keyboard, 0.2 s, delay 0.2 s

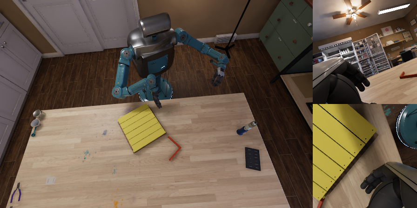R -32 1017 497, 43 36 -83, -14 93 33, 45, tips 15 17 124, 21 77 126, 4 77 126. L 405 988 674, -44 70 -56, -7 60 80, 36, tips 15 -21 124, 21 -73 126, 4 -72 125. Base. Camera 1157, -5 89 45, 100 6 0

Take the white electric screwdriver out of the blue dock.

B 39 52 -1.2
